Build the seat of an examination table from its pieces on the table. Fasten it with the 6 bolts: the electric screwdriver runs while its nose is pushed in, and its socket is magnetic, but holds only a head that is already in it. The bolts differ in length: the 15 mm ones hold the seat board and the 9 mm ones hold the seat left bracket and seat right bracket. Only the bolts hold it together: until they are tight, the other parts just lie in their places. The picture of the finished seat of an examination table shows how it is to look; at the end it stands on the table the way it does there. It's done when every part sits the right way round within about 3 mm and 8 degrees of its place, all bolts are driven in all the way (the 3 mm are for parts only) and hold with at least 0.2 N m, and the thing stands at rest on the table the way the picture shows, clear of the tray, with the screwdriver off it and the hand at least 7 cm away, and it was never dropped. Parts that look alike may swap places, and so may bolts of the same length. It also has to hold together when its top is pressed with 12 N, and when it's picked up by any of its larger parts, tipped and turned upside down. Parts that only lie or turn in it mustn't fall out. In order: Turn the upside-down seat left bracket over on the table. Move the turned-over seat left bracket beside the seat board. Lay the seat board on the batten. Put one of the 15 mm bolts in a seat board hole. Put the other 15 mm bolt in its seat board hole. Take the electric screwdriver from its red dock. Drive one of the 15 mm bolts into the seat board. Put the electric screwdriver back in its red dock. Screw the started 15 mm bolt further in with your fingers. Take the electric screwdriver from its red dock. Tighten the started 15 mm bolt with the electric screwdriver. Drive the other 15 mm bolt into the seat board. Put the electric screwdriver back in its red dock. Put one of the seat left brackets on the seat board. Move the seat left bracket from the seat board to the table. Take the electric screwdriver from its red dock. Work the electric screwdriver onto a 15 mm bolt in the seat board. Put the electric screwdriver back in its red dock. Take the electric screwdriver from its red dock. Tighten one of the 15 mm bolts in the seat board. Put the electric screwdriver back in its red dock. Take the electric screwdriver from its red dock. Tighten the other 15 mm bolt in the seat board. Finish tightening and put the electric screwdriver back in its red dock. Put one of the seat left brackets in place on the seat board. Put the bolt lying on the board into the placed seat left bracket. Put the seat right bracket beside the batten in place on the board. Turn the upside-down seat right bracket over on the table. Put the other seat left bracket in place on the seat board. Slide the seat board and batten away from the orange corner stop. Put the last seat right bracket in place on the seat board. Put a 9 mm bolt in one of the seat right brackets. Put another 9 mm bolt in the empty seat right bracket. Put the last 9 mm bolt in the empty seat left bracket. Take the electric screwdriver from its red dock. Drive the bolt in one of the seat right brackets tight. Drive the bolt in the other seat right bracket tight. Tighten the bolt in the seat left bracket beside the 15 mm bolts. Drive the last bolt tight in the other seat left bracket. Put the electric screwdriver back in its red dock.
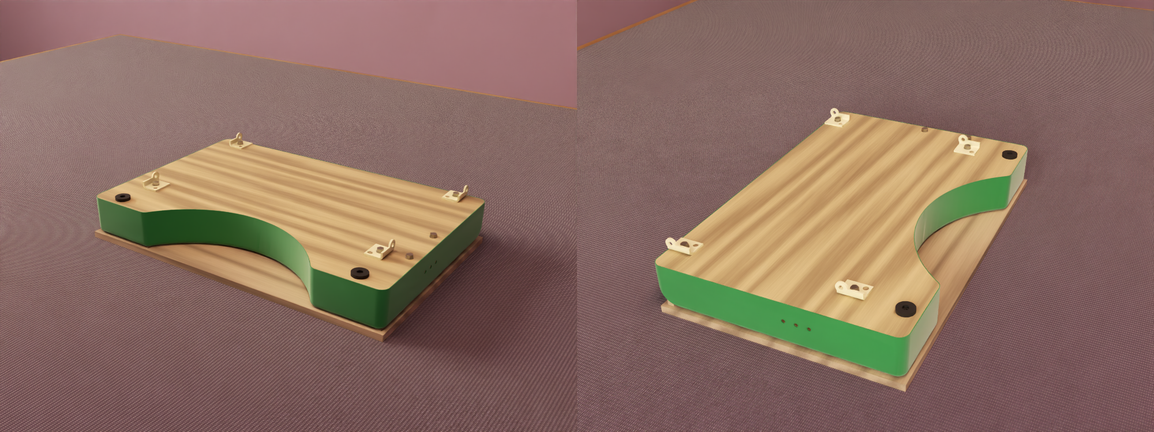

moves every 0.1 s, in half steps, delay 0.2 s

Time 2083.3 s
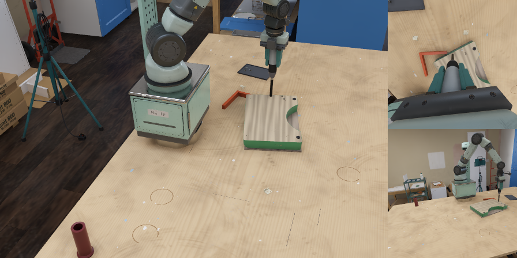C536 R565702630501600502591500458031e523581597

hold
hold
hold
hold
hold
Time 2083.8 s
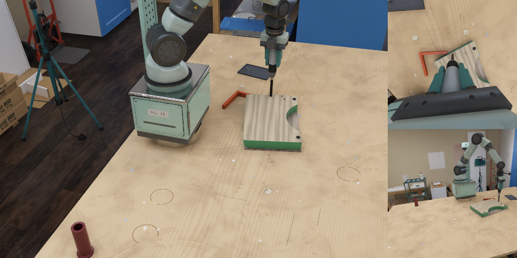C536 R565702630502600502591500458031e522581597

hold
hold
hold
hold
hold
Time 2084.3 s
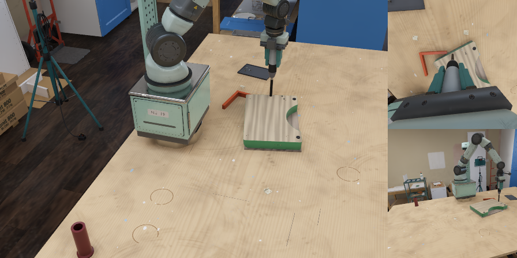C536 R565702630502600503591500458031e522581597

hold
hold
hold
hold
hold
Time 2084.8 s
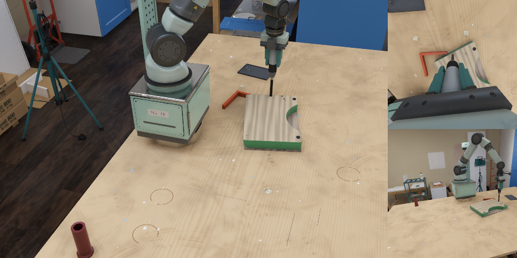C536 R565702630502600504591500458032e522581596

R500504500
hold
hold
hold
hold
